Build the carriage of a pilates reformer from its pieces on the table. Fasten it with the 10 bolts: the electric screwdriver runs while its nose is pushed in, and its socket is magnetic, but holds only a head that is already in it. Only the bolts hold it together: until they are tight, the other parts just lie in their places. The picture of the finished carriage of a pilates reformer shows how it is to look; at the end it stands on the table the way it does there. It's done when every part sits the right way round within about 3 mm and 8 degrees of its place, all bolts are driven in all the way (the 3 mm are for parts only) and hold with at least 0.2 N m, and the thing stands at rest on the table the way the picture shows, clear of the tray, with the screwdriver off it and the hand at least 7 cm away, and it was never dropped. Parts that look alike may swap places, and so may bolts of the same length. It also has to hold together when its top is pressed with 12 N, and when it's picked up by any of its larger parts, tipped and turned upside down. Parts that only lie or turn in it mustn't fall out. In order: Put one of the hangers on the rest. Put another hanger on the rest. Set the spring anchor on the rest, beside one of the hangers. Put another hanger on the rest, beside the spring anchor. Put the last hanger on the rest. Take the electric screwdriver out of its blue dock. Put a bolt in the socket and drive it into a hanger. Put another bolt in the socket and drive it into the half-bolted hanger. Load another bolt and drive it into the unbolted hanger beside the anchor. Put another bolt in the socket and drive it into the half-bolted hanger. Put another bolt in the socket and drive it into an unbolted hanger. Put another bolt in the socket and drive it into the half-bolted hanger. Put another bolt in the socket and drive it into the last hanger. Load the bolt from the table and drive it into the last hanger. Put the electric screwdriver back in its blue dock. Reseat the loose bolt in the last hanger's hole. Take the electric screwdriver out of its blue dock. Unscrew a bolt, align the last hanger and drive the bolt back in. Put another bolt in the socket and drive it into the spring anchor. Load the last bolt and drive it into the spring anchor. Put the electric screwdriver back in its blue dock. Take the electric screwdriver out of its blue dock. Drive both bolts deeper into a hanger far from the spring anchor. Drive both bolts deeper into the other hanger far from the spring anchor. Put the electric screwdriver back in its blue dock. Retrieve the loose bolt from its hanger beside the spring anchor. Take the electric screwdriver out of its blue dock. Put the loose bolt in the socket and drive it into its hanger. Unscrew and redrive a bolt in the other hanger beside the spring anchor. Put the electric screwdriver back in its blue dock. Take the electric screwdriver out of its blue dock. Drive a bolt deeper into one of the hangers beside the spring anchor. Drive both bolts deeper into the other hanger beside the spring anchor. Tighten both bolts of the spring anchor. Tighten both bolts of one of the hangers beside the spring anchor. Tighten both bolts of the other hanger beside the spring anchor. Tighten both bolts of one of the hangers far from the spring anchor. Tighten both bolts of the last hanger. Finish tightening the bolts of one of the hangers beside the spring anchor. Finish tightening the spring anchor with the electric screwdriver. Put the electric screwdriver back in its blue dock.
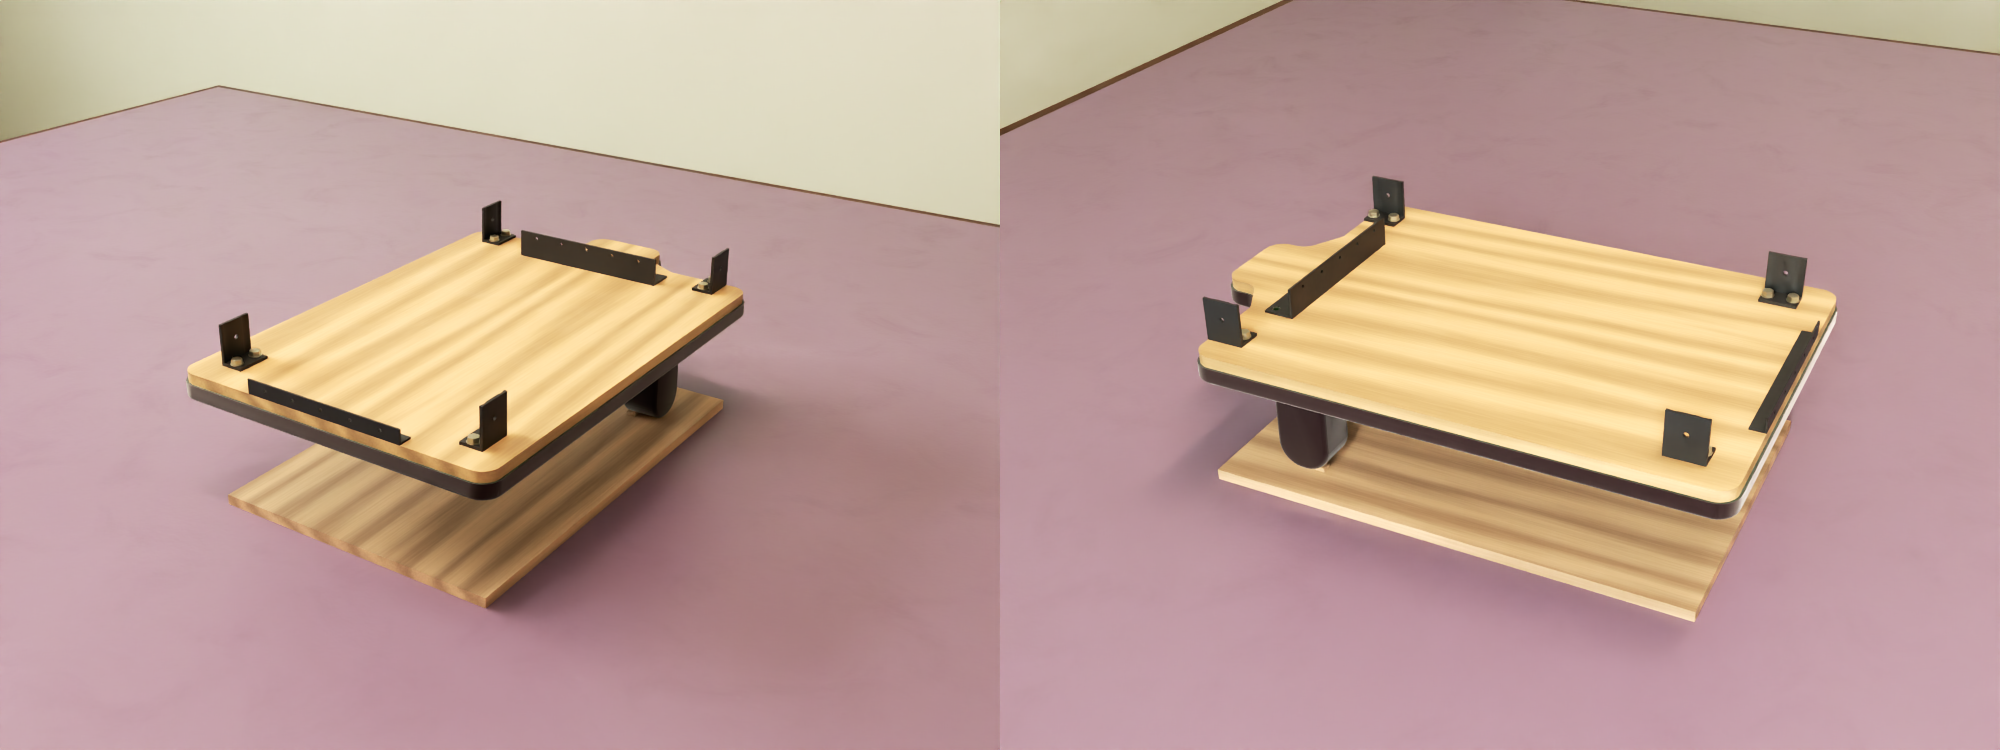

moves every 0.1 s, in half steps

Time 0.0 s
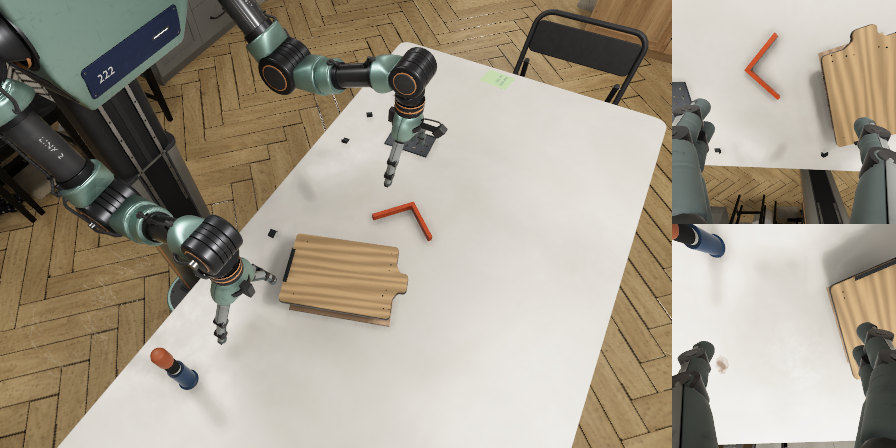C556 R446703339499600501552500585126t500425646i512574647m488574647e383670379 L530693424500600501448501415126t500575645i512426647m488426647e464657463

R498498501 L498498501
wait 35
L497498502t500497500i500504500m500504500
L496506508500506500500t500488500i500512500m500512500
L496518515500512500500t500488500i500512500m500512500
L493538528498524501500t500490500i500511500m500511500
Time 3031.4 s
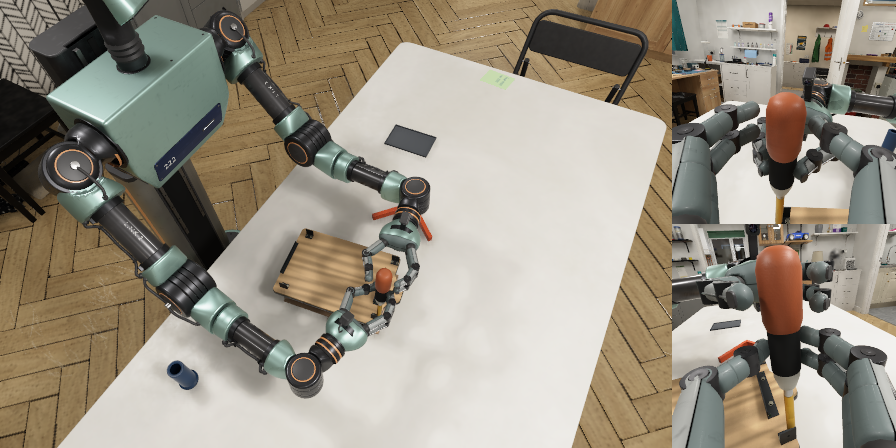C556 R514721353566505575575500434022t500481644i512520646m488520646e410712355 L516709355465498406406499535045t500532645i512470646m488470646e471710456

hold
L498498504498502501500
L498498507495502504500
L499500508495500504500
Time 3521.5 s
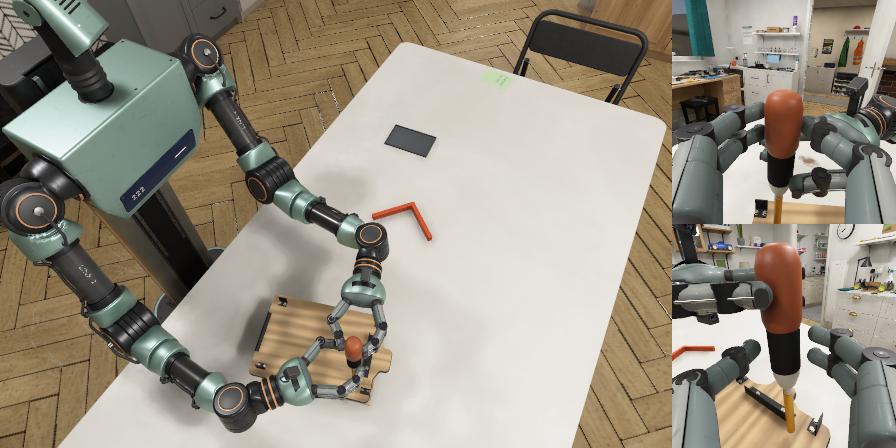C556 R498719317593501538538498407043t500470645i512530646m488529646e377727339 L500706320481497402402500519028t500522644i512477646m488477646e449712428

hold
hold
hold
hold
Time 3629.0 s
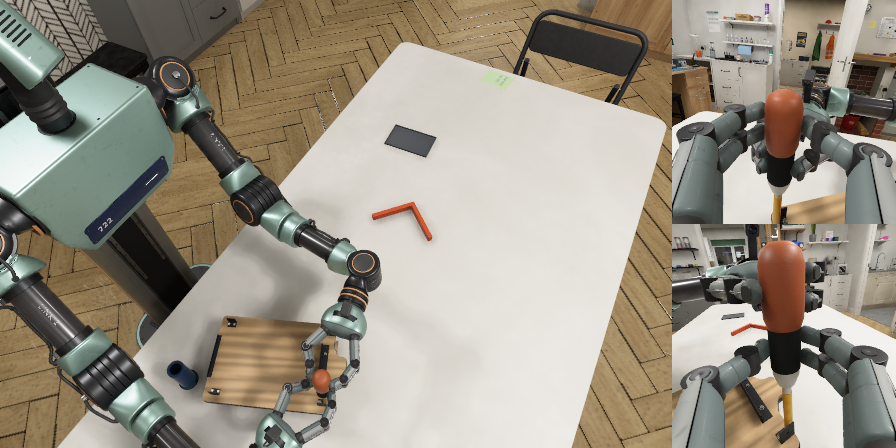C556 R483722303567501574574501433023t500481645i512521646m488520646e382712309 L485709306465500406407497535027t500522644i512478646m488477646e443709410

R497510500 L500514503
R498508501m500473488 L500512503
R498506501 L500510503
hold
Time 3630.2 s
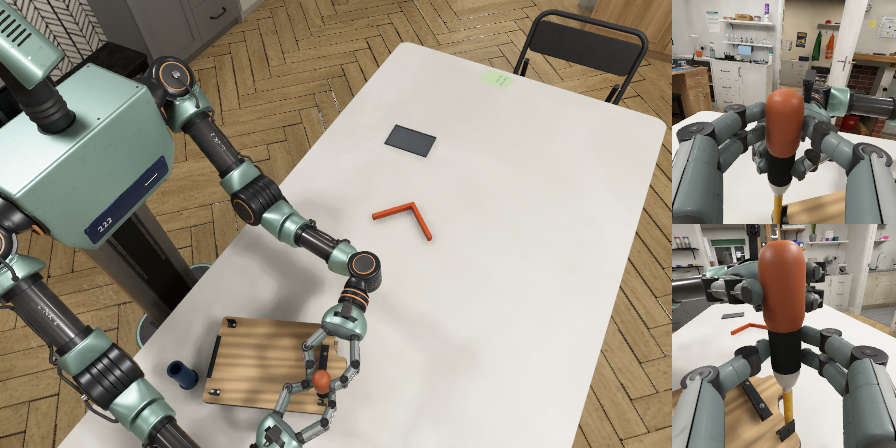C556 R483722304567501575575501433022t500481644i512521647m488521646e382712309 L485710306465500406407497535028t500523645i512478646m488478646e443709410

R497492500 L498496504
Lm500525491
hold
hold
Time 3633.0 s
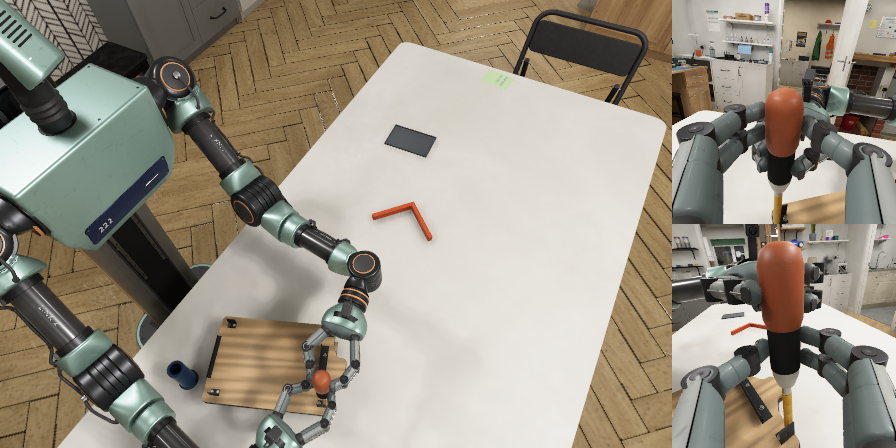C556 R483722303567502574574501433023t500481645i512520646m488520646e381712309 L485709306465500406407496535028t500522644i512478646m488477646e443709410

hold
hold
R497494502t500527487i500477491m500477491
R498494501500494500500t500512496i500490497m500490497 L497498502500496500500
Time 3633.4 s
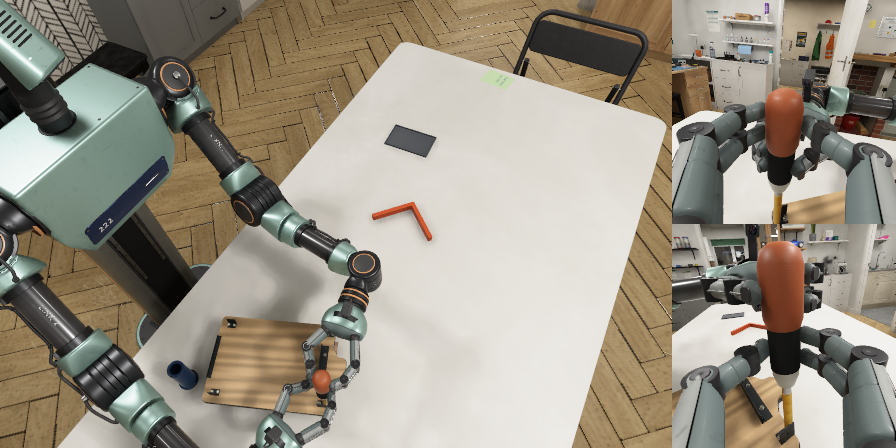C556 R483722303567502574574501433023t500481645i512520646m488520646e381712309 L485709306465500406407496535028t500522644i512478646m488477646e443709410

R498494501500488500500t500499500i500501500m500501500 L495498504500488500500
R500494503499488498500t500498500i500502500m500502500 L496496505
R498494504t500498500i500503500m500503500
R498494504t500497500i500504500m500504500
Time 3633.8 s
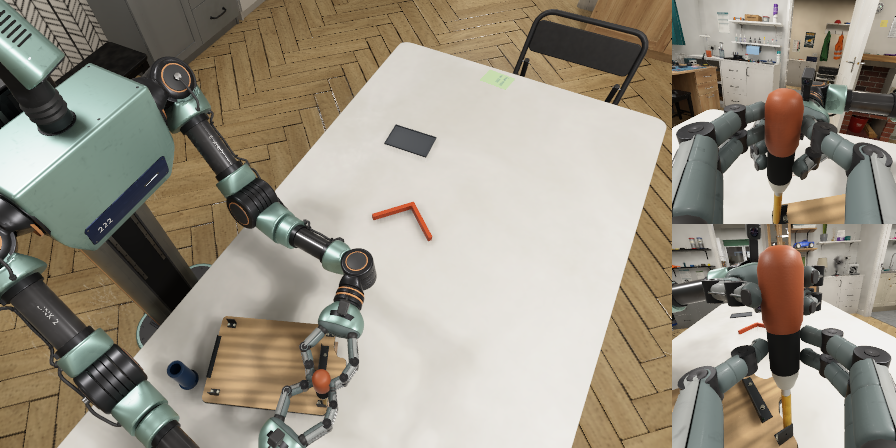C556 R483721303562501579579500438028t500477646i512523646m488522646e386706306 L485709306470500405405496530027t500522644i512478646m488477646e440713410

Rt500491500i500508500m500508500 L500494503
R497496502i500506500m500506500
Rt500495500
R495494504 L497492502
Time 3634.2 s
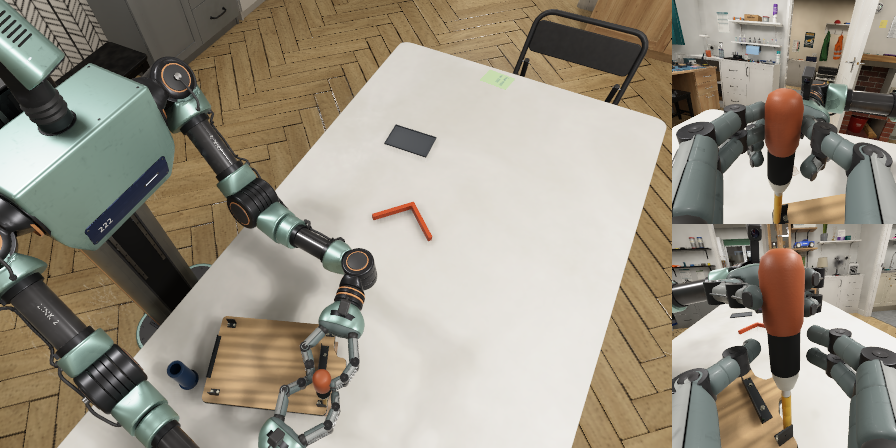C556 R483721303562501579579500438043t500469646i512529646m488529646e386706306 L485709306469500405405496530027t500522644i512478646m488477646e440712410

Ri500501500m500501500 L498490504
R495494504
R498492504 L497488502
R498490504500502500500 L497490502
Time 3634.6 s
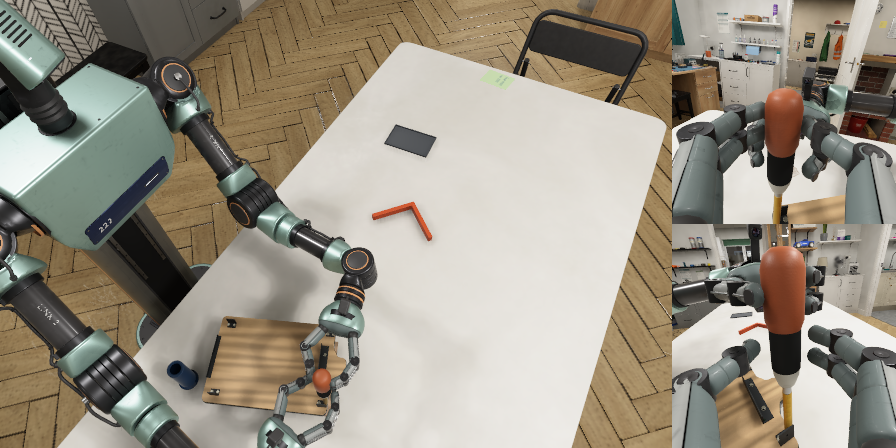C556 R483720303562501579579500438043t500469646i512530646m488530646e385707307 L485708306470500405405496530027t500522644i512478646m488477646e440713410

R498490504500506500500 L498490501499504498500
R496490505500508500500 L500490503499508498500
R496492505500508500500 L500488503498510501500
R498492504500506500500
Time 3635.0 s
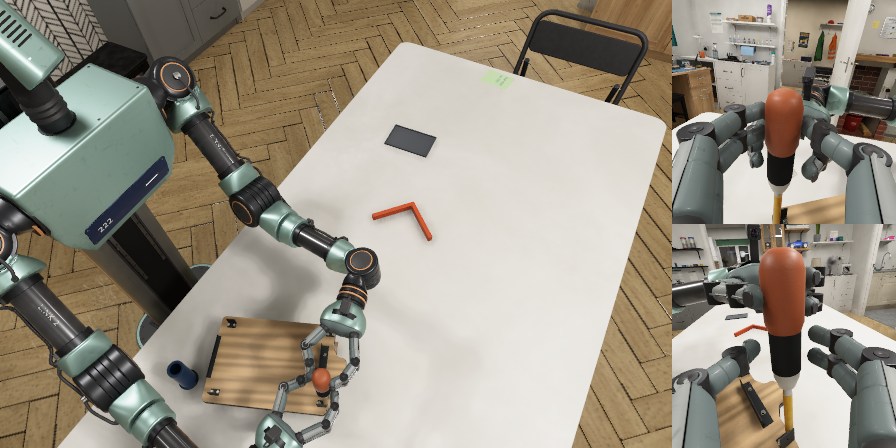C556 R483719303565502576576501435044t500469646i512530646m488530646e382711308 L485707306465500406406496535027t500522644i512478646m488477646e442710410

L500494503500502500500
hold
hold
hold
hold
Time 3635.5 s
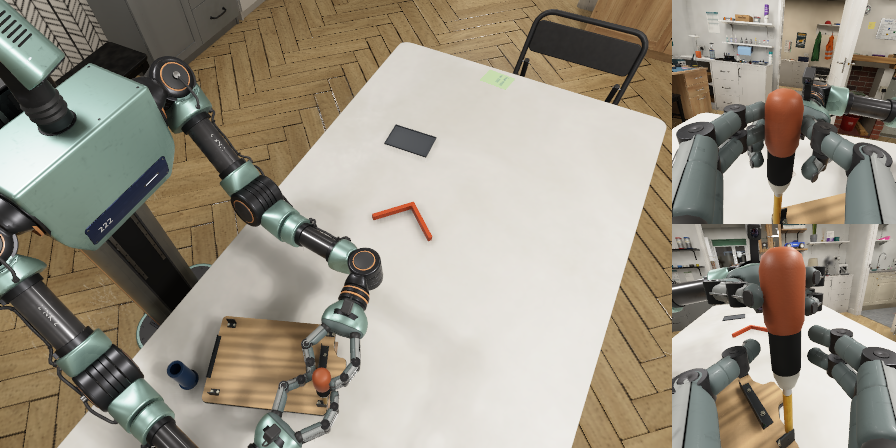C556 R483718303566502575575501434044t500469646i512530646m488530646e381712308 L485707306464500407407496536027t500522644i512478646m488477646e443709410

hold
hold
hold
hold
hold
hold
hold
Li500526489
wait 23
Lt500469485
hold
hold
hold
hold
hold
hold
hold
hold
hold
hold
hold
hold
hold
hold
hold
hold
hold
R492498503 L492496503
R487498502 L487498502
R482500503501500502500 L482498503
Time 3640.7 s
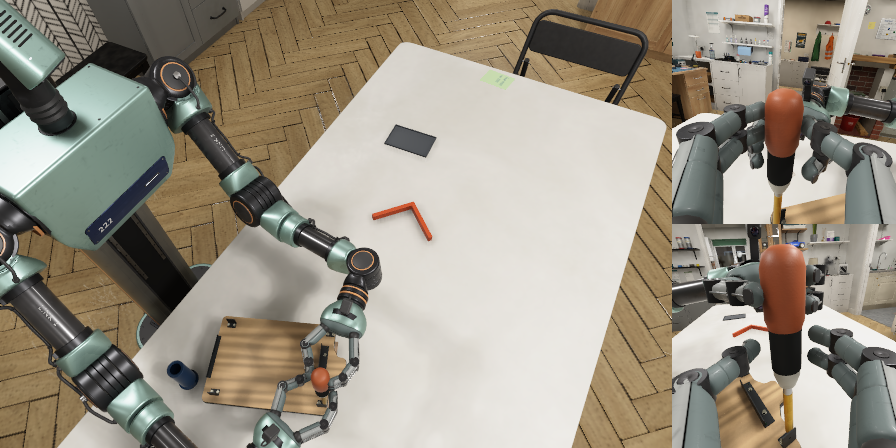C556 R482719303566502575575501434044t500469646i512530646m488530646e380713309 L484707306464500407407496536027t500522644i512478646m488477646e442710409

R480498503 L480500503
R484500502 L482498503
R490500500 L490500503
R496500501 L497500502
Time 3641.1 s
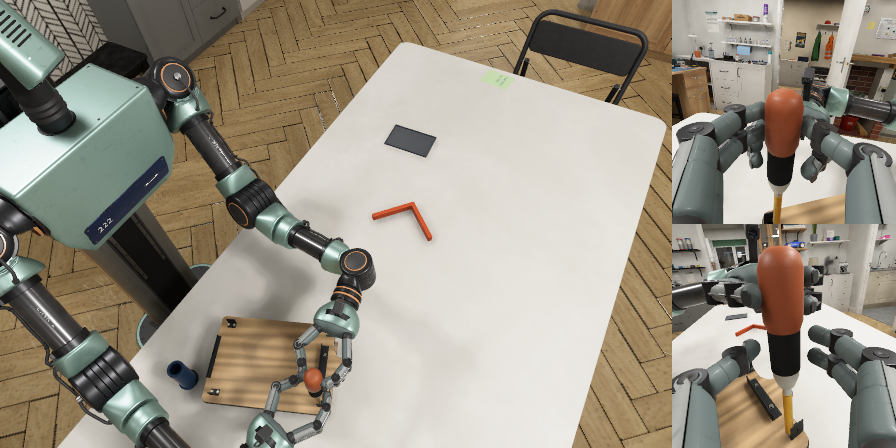C556 R479719303566502575575502434044t500469646i512530646m488530646e378714309 L481707306464500407407496536027t500522644i512478646m488477646e439712410

R498504501 L498502501
R500504503 L498502501
R500504503t500501500i500499500 L498502501
R498502504t500505500i500495500m500496500
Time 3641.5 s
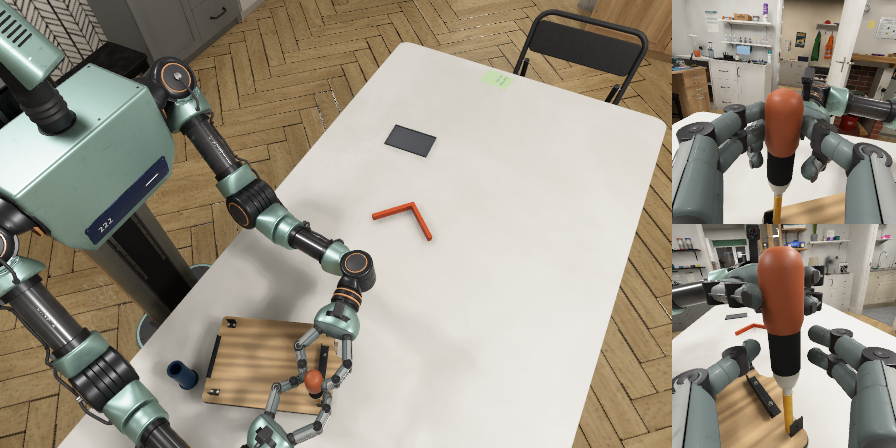C556 R479720303566502575575502434043t500469646i512530646m488530646e378714309 L481708305464500407407496536027t500522644i512478646m488477646e440712409

R498500504 L498500504
R498500504t500505500i500495500m500496500
Rt500505500i500495500m500496500
R498498501t500505500i500495500m500496500
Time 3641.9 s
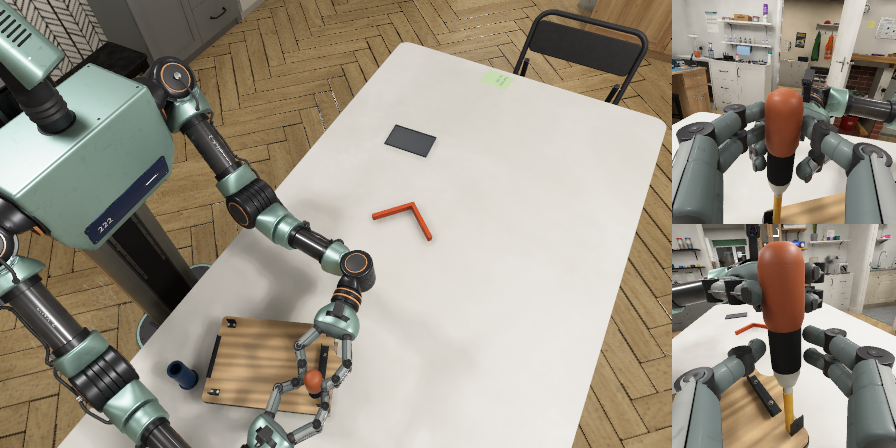C556 R479721303566502575575502434032t500475646i512524646m488525646e378714309 L481709306464500407407496536027t500522644i512478646m488477646e440712410

Rt500505500i500495500m500496500
Rt500505500i500501500m500496501
Rt500501500i500501500m500496501
Rt500508497i500493498m500496499
Rt500521491i500483494m500485494
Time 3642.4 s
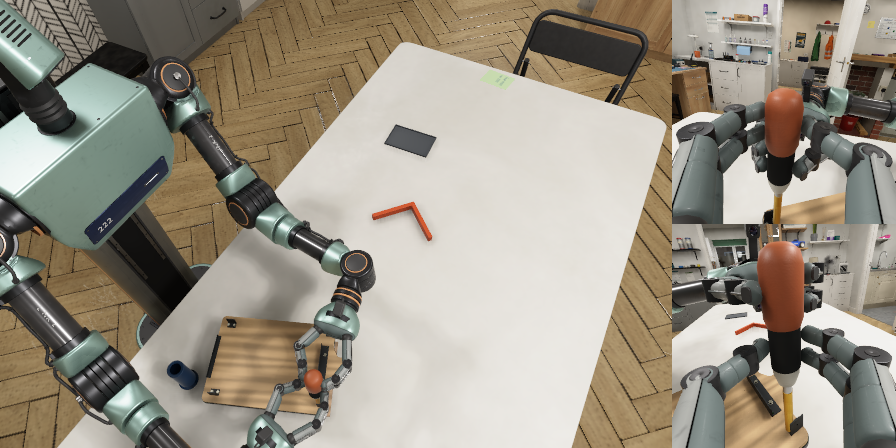C556 R479721303566502575575502434025t500480646i512522646m488522647e378714309 L481709306464500407407496536027t500522644i512478646m488477646e440712410

Rt500532483i500474490m500476489
Rt500533482i500474489m500475489
Rt500533482i500474489m500475489
hold
hold
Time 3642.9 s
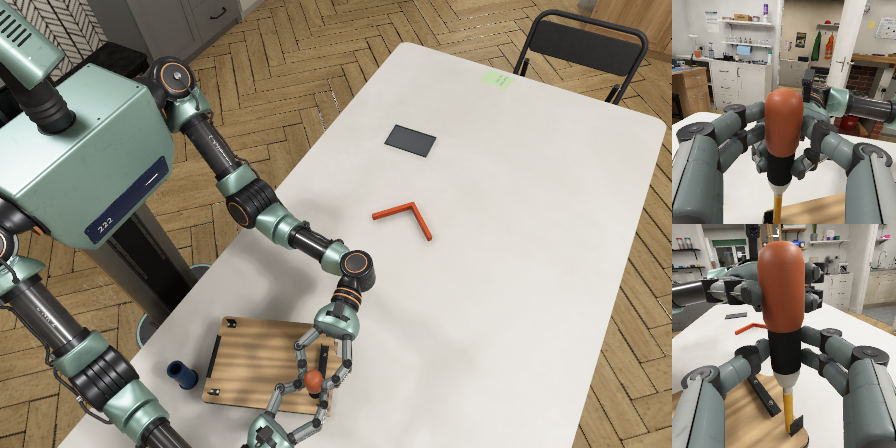C556 R479721303566502575575502434023t500481645i512521646m488521646e378714309 L481709306464500407407496535027t500522644i512478646m488477646e440712410

Rt500532482
hold
hold
hold
hold
hold
hold
Rm500474489
hold
L500500503
hold
hold
hold
hold
hold
Rt500532483
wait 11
Rm500474488
hold
hold
hold
hold
hold
hold
hold
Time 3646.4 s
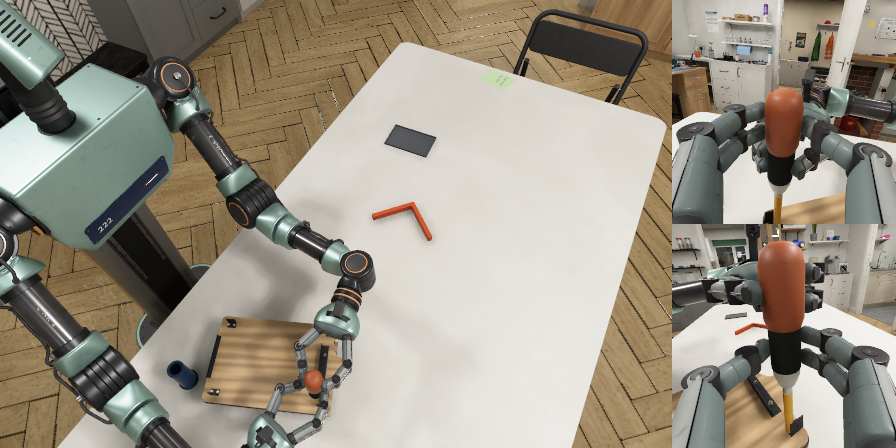C556 R479721303566502575575502434023t500481645i512521646m488521646e378714309 L482709306464500407407496535027t500522644i512478646m488477646e440712409

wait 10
R497500502 L500502503
R497504502 L500506503
R498508501t500531483 L500510503
R498510501 L500514503
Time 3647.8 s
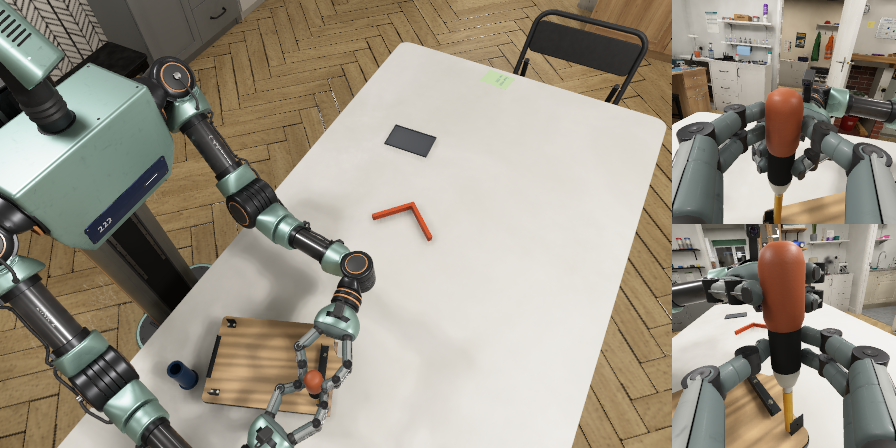C556 R479722303566501575575501434023t500481645i512521646m488521646e378714309 L481709306464500407407496536028t500522644i512478646m488477646e440712410

R498510501 L500514503
Rm500474488
hold
Rm500473488
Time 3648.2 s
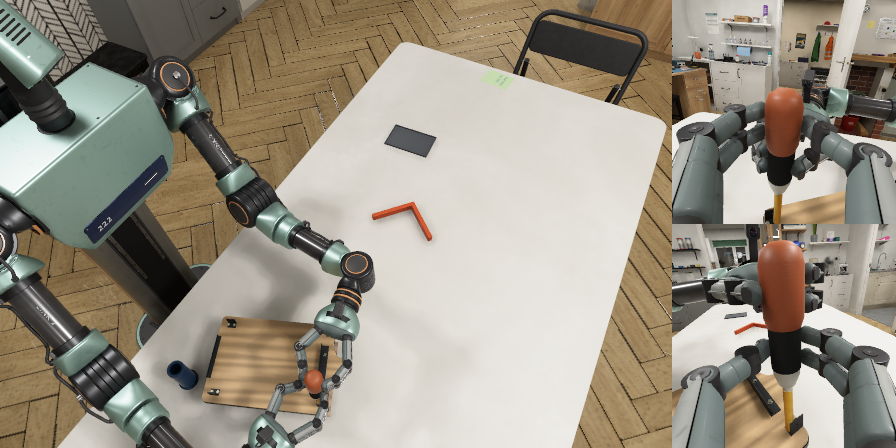C556 R479723303566501575575501434022t500481645i512521646m488521646e379714309 L481710306465499407407497535028t500522645i512478646m488478646e440712410

hold
Rt500530484i500473489 Lt500468484m500524491
R498496501 L499500506
R500492500 L498494504
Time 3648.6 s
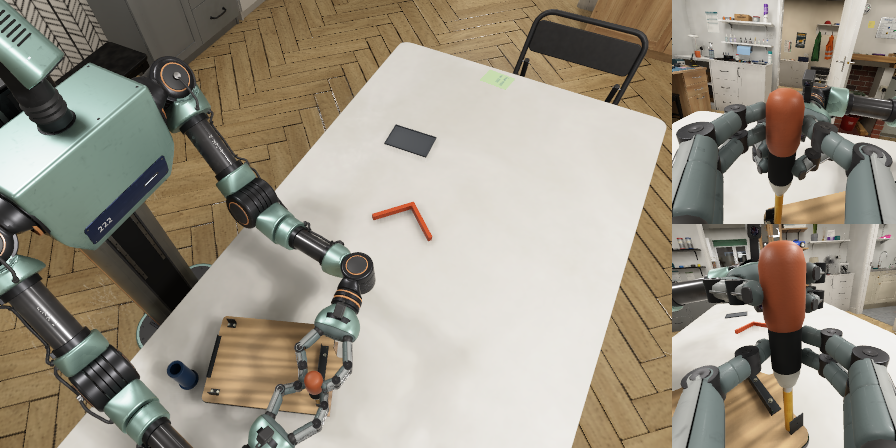C556 R479723303566501575575502434022t500482644i512521646m488521646e378714309 L482710306465500407407496535028t500523645i512478646m488478646e440712410

R499490498 L498492504
R499490498 L497492502
R497490500t500531484
L498494504
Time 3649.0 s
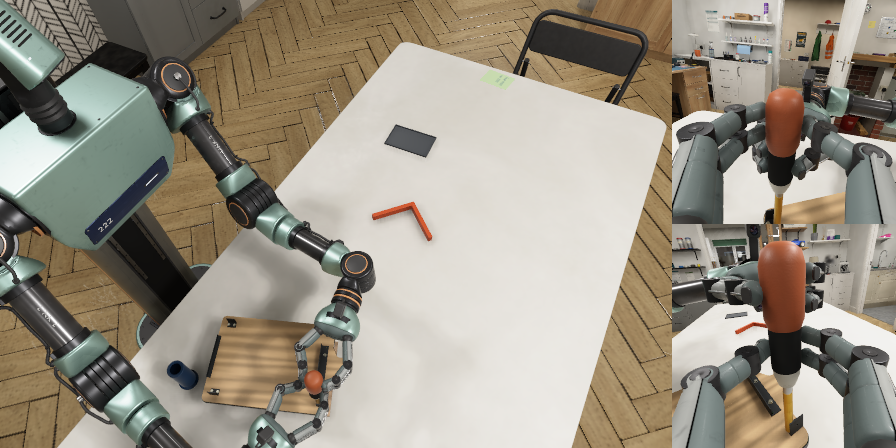C556 R479722303566502575575502434023t500481645i512521646m488521646e378714309 L482710305465500406407496535028t500523645i512478646m488478646e440712410

Rm500473487
hold
hold
hold
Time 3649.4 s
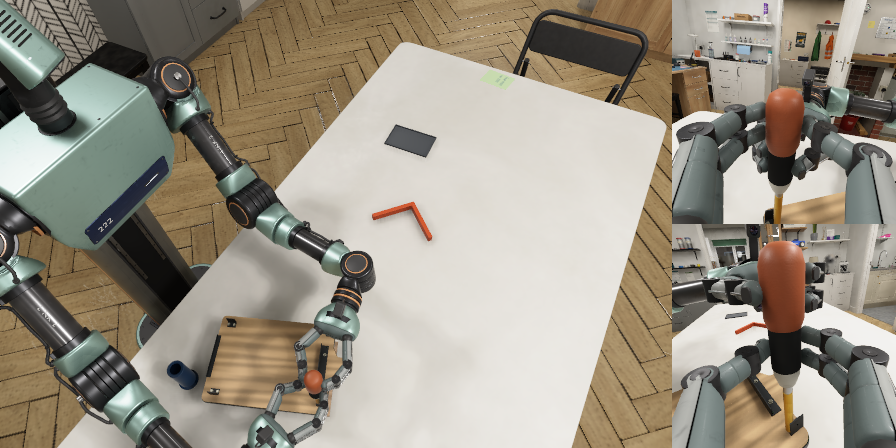C556 R479722303566502575575502434023t500481645i512521646m488521646e378714309 L482709306464500407407496536028t500523645i512478646m488478646e440712410

hold
hold
Rt500524489i500480492m500479491
R499494498500494500500t500508497i500493498m500493498 L498498504500494500500
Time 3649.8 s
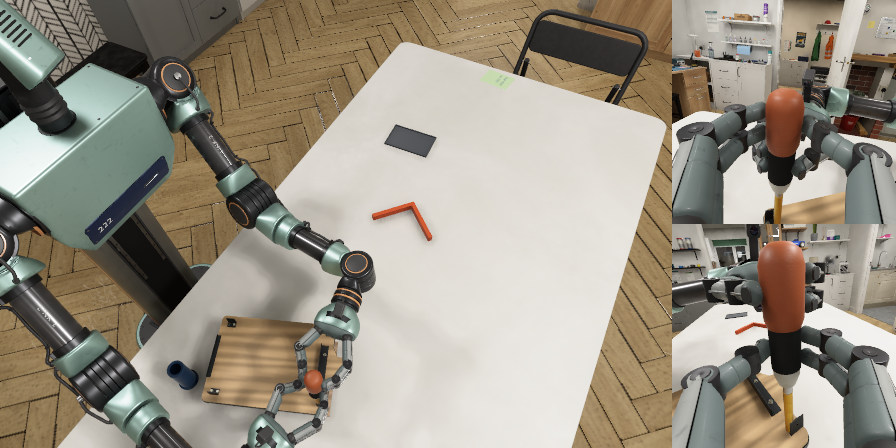C556 R479722303566502575575502434023t500481645i512521646m488521646e378714309 L482709306464500407407496536028t500523645i512478646m488478646e440712410

R500494500500488500500t500499500i500501500m500501500 L496498505500488500500
R500492500t500498500i500502500m500502500 L496496505500490500500
R498492501499496498500t500498500i500503500m500503500
Rt500497500i500504500m500504500
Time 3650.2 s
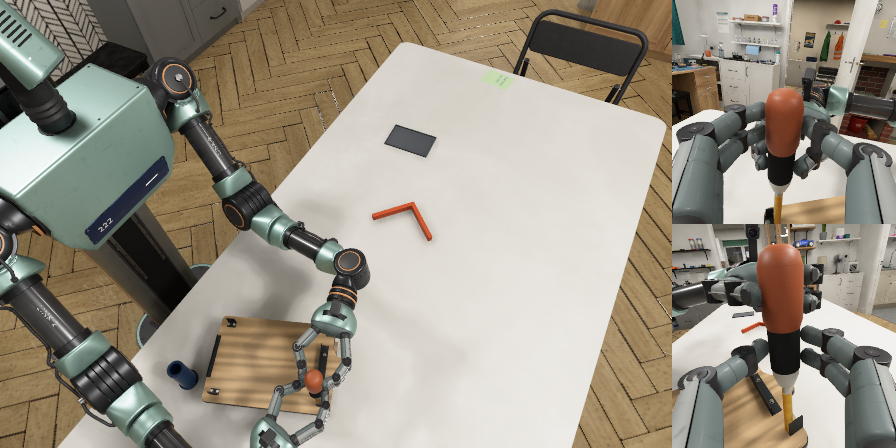C556 R479721303562502579578502438028t500478645i512523646m488523646e382710307 L482709306470500405405496530028t500522645i512478646m488478646e436715410

R497494502t500491500i500507500m500507500 L497494502
R498494504t500491500
R498494504t500494500 L498492501
hold
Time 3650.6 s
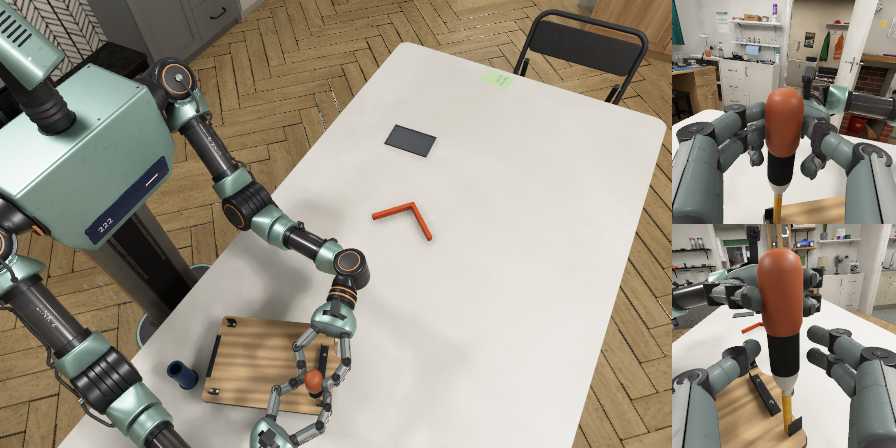C556 R479721303562502579579501438043t500469645i512529646m488529646e381710307 L481709306470500405405496530028t500522645i512478646m488478646e436715410

R497494502 L500488503
R497492502 L498486504
R497492502 L497486502
R498492504500504500500 L497494502500502500500
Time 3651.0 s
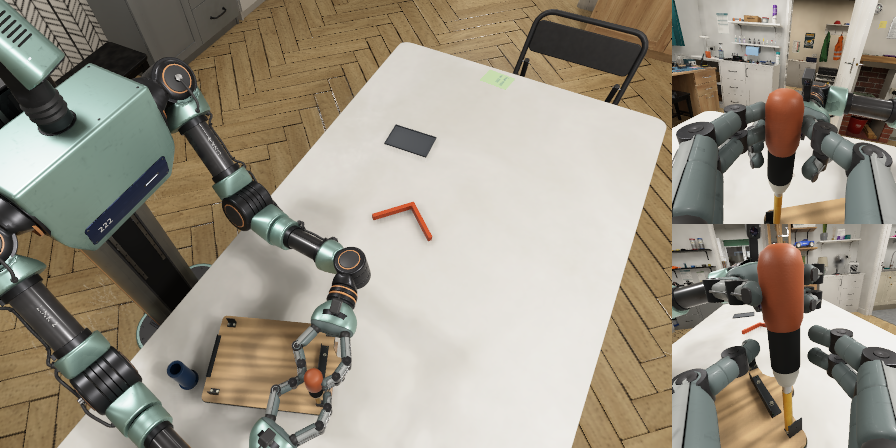C556 R479720303562502579579501438044t500469645i512530646m488530646e381710307 L481707306470500405405496530028t500522645i512478646m488478646e436715410

R498492504500506500500 L498492501500506500500
R498492504500508500500 L501492502499508498500
R497492502500508500500 L500492503499508498500
L498492504500506500500
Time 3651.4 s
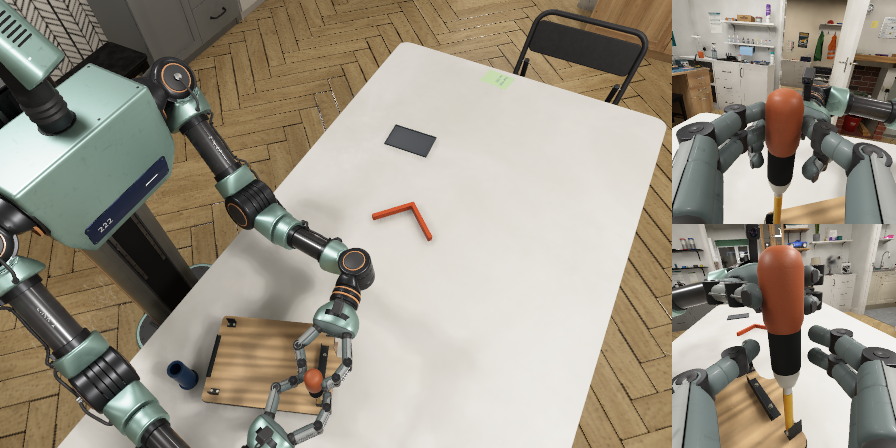C556 R479719303566502575575502434044t500469645i512530646m488530646e378714308 L482707306465500406406497535028t500522645i512478646m488478646e439712410

R495496504 L498494504
R498496504
hold
hold
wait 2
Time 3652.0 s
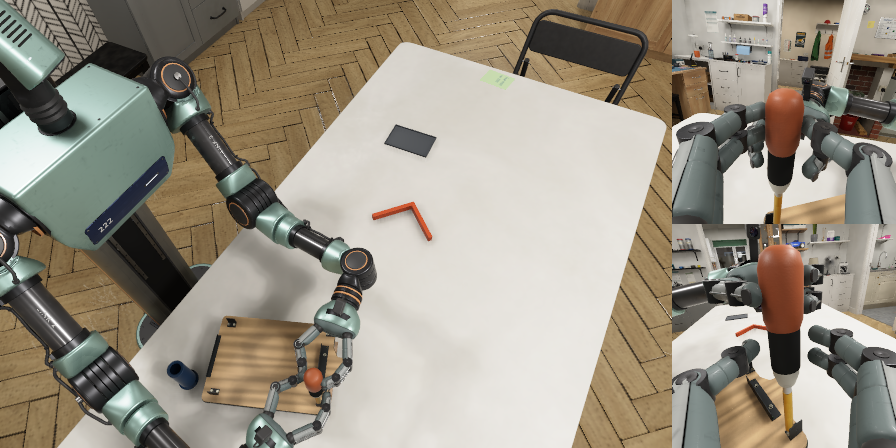C556 R479719303566502575575502434044t500469645i512530646m488530646e378714308 L482706306464500407407496536028t500522645i512478646m488478646e440712409

Lt500468484
hold
hold
Li500525490
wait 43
L500496503
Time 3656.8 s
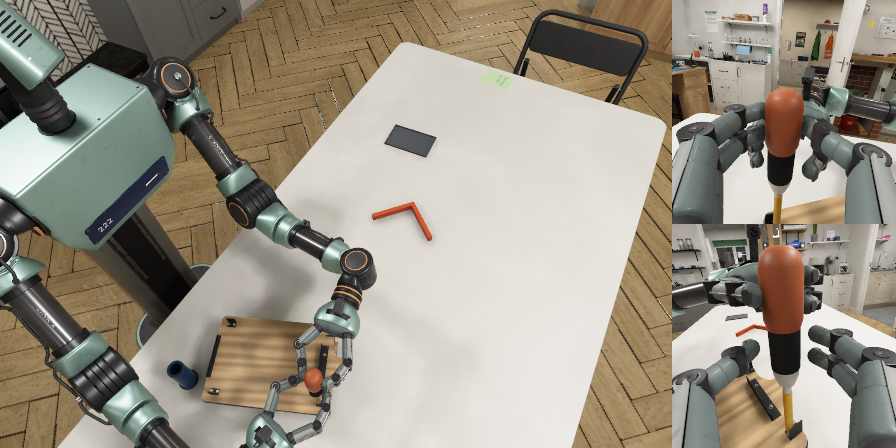C556 R479719303566502575575502434044t500469645i512530646m488530646e378714308 L482706306464500407407496536028t500522644i512478646m488477646e440712409

R502498503 L504496502
R510498503 L510498500
R514500502 L513500500
R513502500 L513502500
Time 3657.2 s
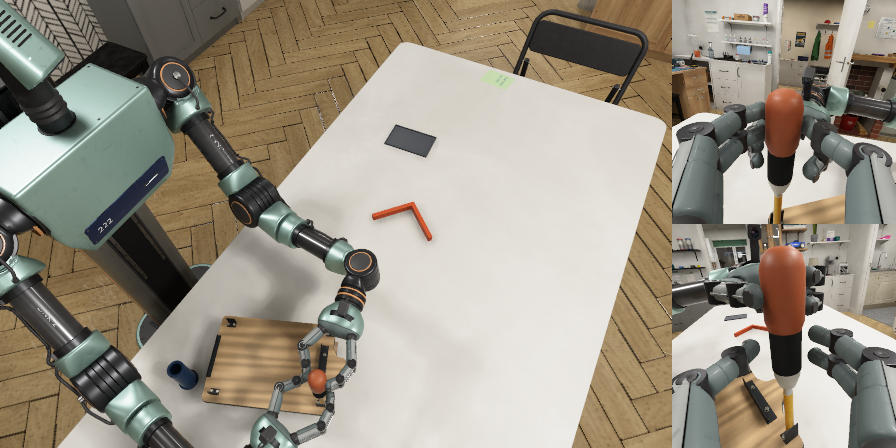C556 R481719303566502575575502434044t500469645i512530646m488530646e380713308 L484707305464500407407496536028t500522644i512478646m488477646e442710409

hold
R500498503499502498500 L500500503
R497500502 L497500502
R497502502 L497502502
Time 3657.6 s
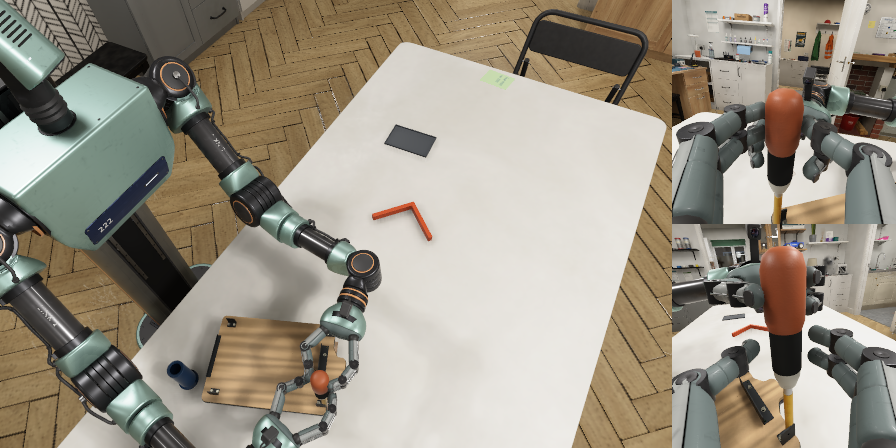C556 R482720303567501574574501433044t500469645i512530646m488530646e380712308 L484708305464500407407496536028t500522644i512478646m488477646e443709409

R498504504 L498502504
R498504504t500504500i500496500m500496500 L498502504
R500502503t500505500i500495500 L498502504
Rt500505500m500496500
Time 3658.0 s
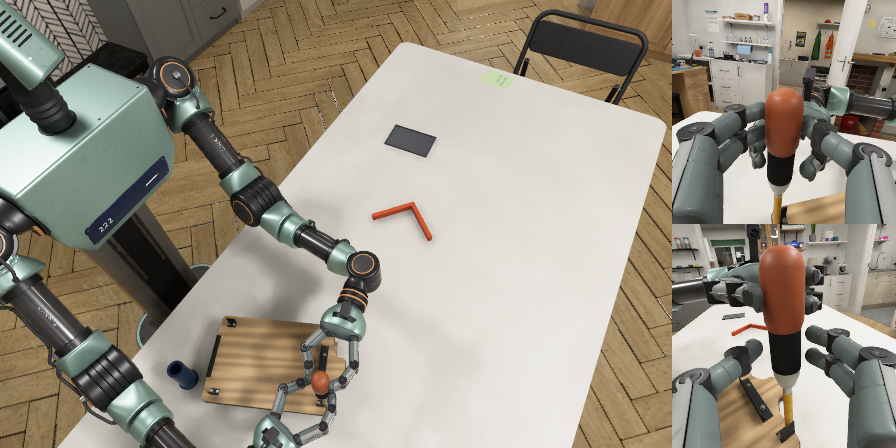C556 R482721303567501574574501433037t500472645i512526646m488527646e381712308 L485709305464500407407496536028t500522644i512478646m488477646e443709409

R497498502t500505500i500495500m500496500 L498498504
Rt500505500i500495500m500496500
Rt500505500m500496500
Rt500505500i500495500m500496500 L497496502
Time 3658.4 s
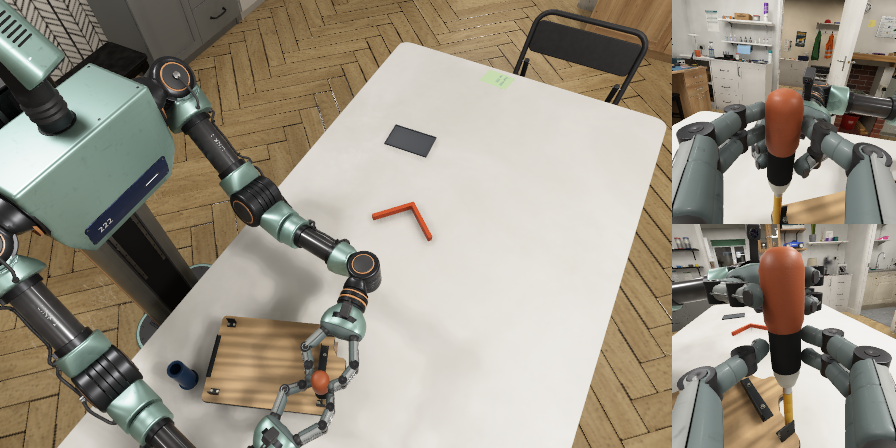C556 R482721303567501574574501433028t500478645i512523647m488523646e381712308 L485709305464500407407496536028t500522644i512478646m488477646e443709409

Rt500505500i500501500m500496500
Rt500505498i500495498m500496499
Rt500518493i500485495m500487496
Rt500529485i500475490m500477491
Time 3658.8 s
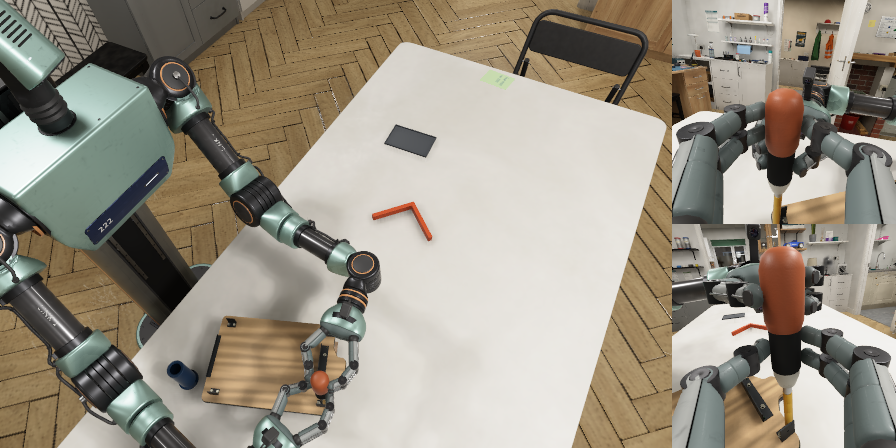C556 R482721303567501574574501433024t500481645i512521646m488521646e381712308 L484709305464500407407496536028t500522644i512478646m488477646e443709409

Rt500532482i500473489m500474489
Rt500532482i500473489m500474489
hold
Rt500531483
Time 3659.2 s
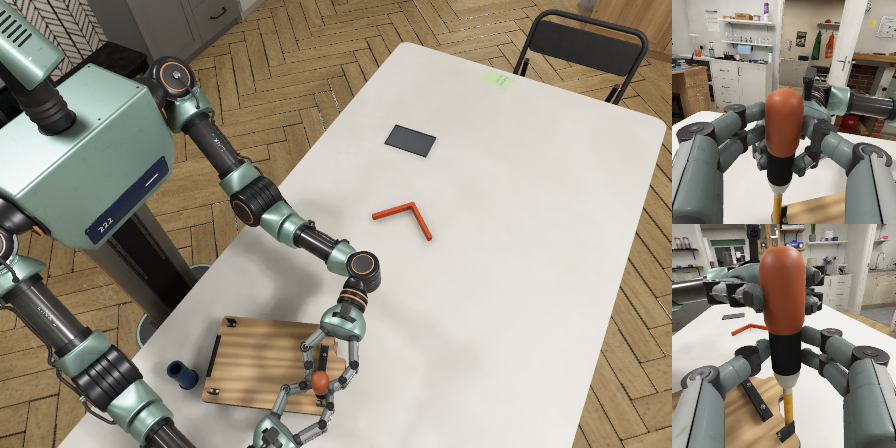C556 R482721303567501574574501433023t500481645i512521646m488521646e381712308 L485709305464500407407496536028t500522644i512478646m488477646e443709409

hold
hold
hold
hold
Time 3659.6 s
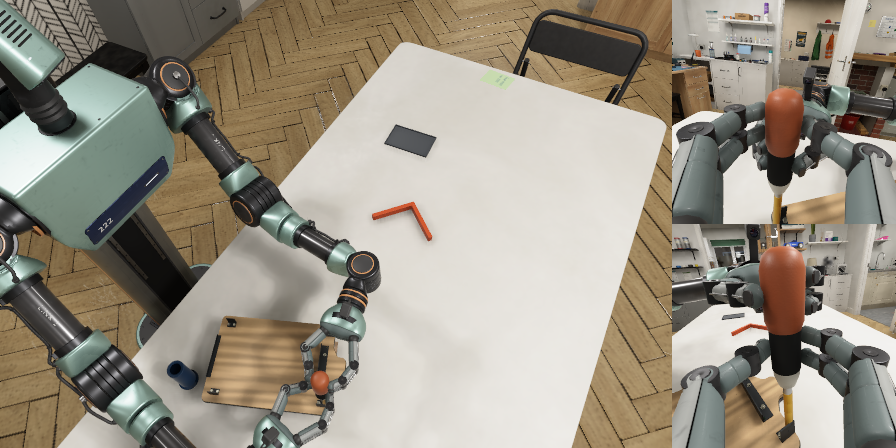C556 R482721303567501574574501433023t500481645i512521646m488521646e380712308 L484709305464500407407496536028t500522644i512478646m488477646e442709409

hold
hold
hold
hold
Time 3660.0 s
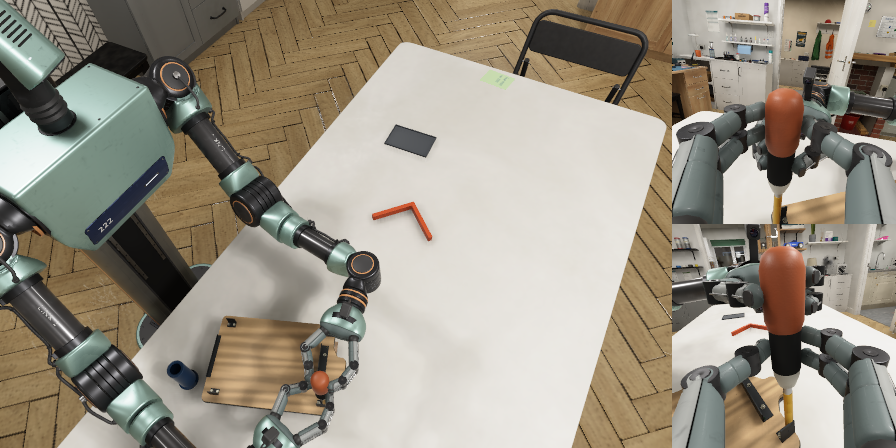C556 R482721303567501574574501433023t500481645i512521646m488521646e380712308 L484709305464500407407496536028t500522644i512478646m488477646e442709409

hold
hold
hold
hold
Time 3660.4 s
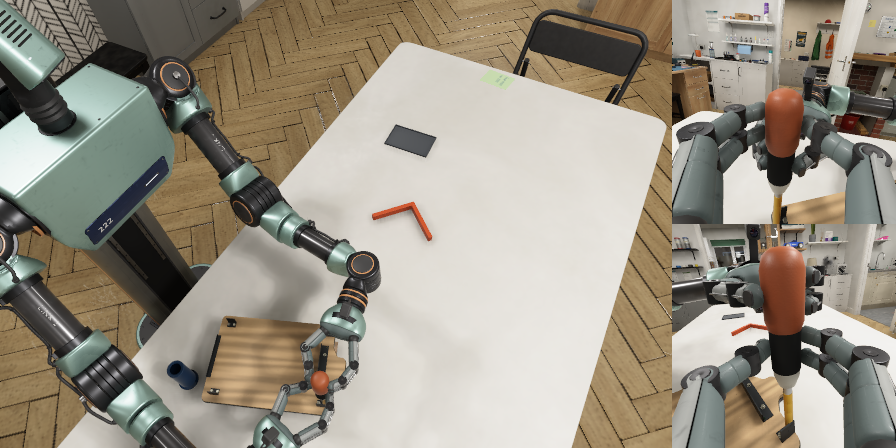C556 R482721303567501574574501433023t500481645i512521646m488521646e380712308 L484709305464500407407496536028t500522644i512478646m488477646e442709409

hold
hold
hold
hold
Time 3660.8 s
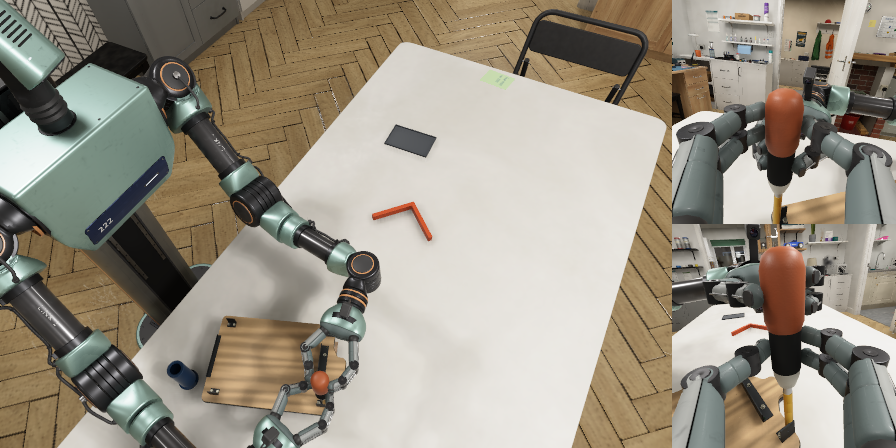C556 R482721303567501574574501433023t500481645i512521646m488521646e380712308 L485709305464500407407496536028t500522644i512478646m488477646e442709409

hold
hold
hold
hold
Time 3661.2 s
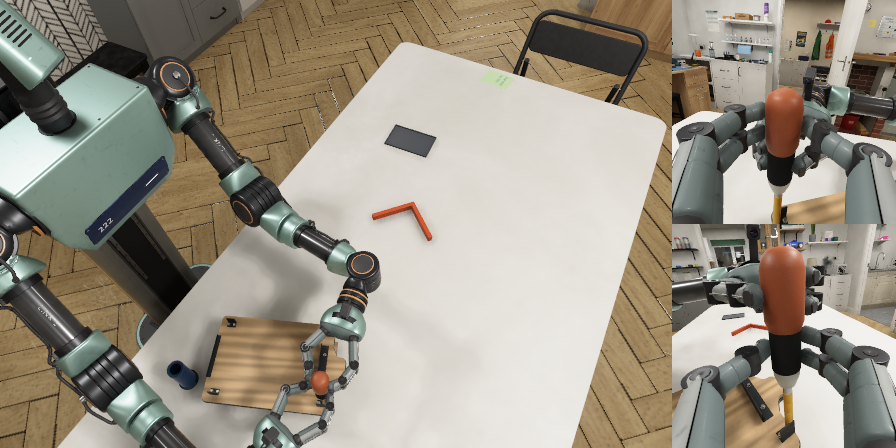C556 R482721303567501574574501433023t500481645i512521646m488521646e381712308 L484709305464500407407496536028t500522644i512478646m488477646e442709409

hold
hold
hold
hold
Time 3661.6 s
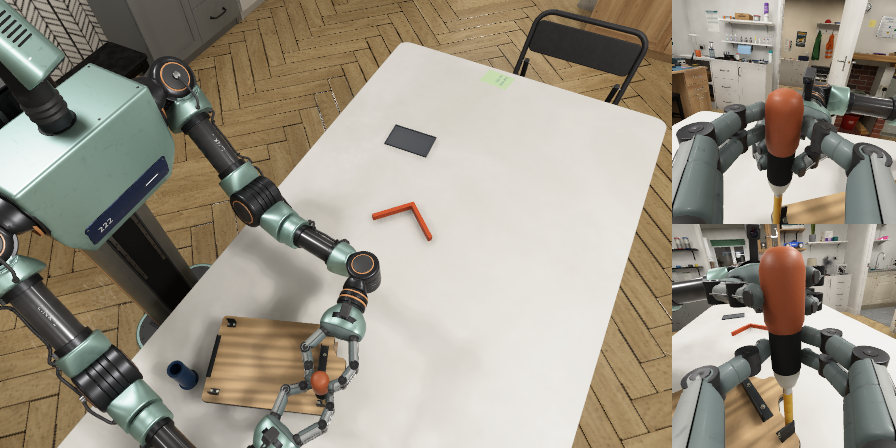C556 R482721303567501574574501433023t500481645i512521646m488521646e381712308 L484709305464500407407496536028t500522644i512478646m488477646e442709409

hold
hold
hold
hold
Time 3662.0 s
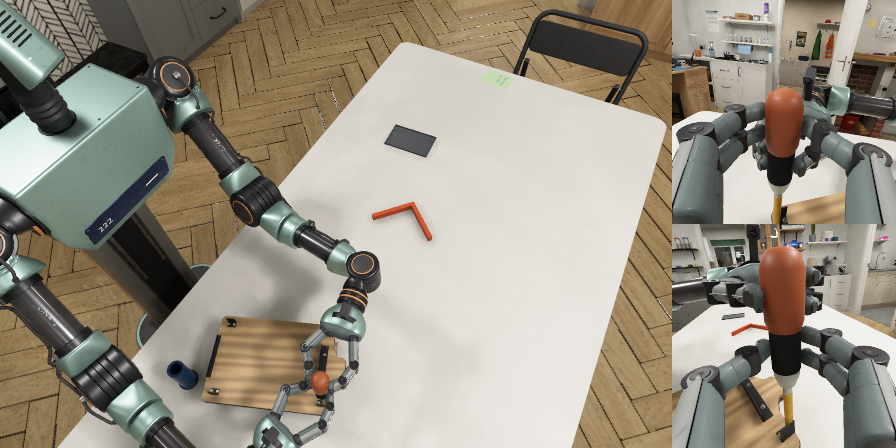C556 R482721303567501574574501433023t500481645i512521646m488521646e381712308 L484709305464500407407496536028t500522644i512478646m488477646e442709409

hold
hold
hold
hold
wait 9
